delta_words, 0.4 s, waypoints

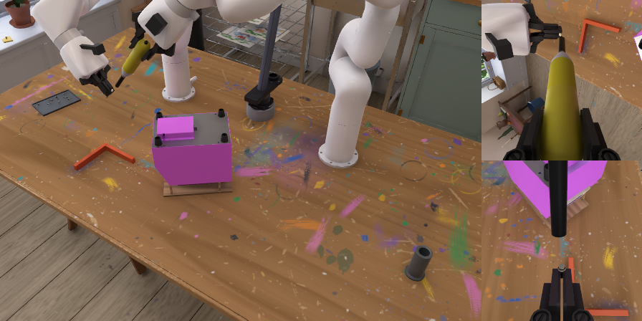R -391 690 1099, 59 71 -38, -55 1 -84, 2. L -239 513 1003, -65 75 11, 68 64 -36, 33. Camera 928, 0 66 75, 100 -1 0

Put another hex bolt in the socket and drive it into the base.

R right 8 up 8 near 4 close 2 L up 1 tipaway 0 close 33
